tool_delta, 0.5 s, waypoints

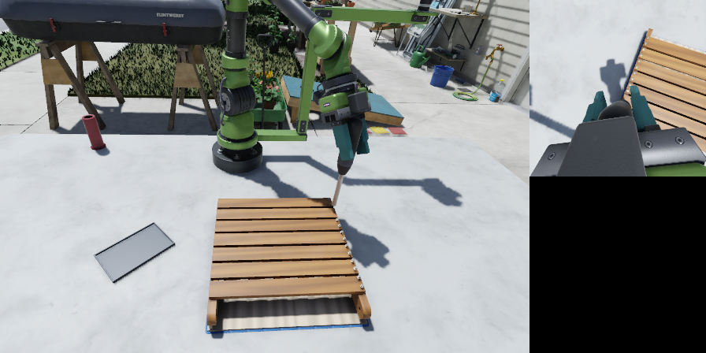R 204 312 519, 30 85 -44, -83 0 -56, 38. Camera 551, 3 60 80, 100 -5 0

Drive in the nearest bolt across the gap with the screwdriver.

R523518523500500500462
